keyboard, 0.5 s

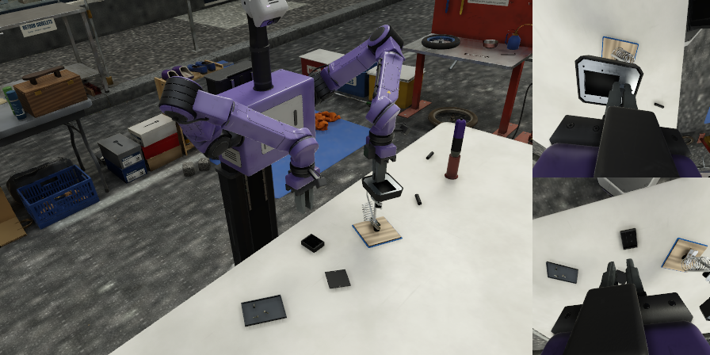R 45 766 998, 0 100 1, 76 -1 65, 20. L 276 730 1071, 0 100 0, -28 0 96, 7. Base. Camera 1700, -5 55 83, 100 9 0

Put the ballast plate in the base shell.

L> a1 w1 z13
